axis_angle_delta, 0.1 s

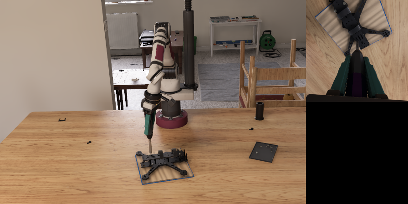R 420 -72 169, -7 -17 -98, 93 -38 -1, 28. Camera 1703 94 830, -92 -10 -38, -9 99 -6

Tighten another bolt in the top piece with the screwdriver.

position: 0.0 -0.6 0.1; rotation: -0.71 0.06 -0.70 0.1; gripper: 0.0
